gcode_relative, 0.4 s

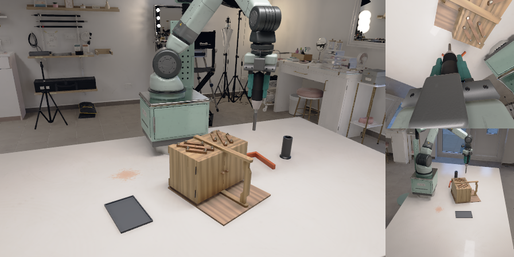R 387 158 329, 0 0 -100, -63 -77 0, 35. Camera 1160 -374 549, -87 35 -35, 37 93 2

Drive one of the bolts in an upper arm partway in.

G91 G1 X0.8 Y-69.5 Z-8.5 A-0.1 B-0.1 C5.6 S0.2
